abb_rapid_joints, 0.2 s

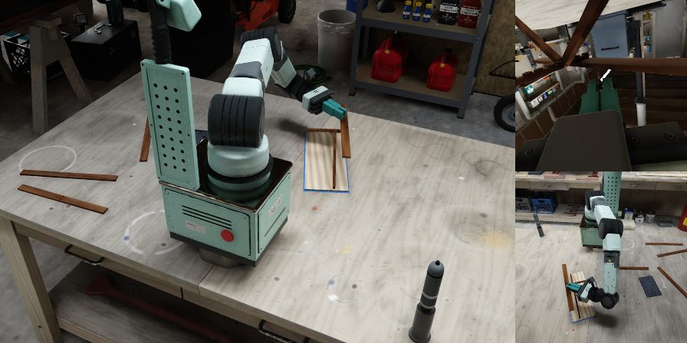R joints -19 81 -13 59 -49 98 -39, 520 -108 154, -32 -94 -13, 95 -32 0, 6. Camera -927 -554 1003, 72 37 -58, 45 -89 -1
MoveAbsJ [-19.0,80.9,-13.4,59.4,-49.4,97.7,-39.2], vmax, fine, tool0;
g_MoveTo 6.1;

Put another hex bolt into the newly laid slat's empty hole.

MoveAbsJ [-19.3,78.7,-13.5,65.7,-49.2,94.9,-36.1], vmax, fine, tool0;
g_MoveTo 0.1;
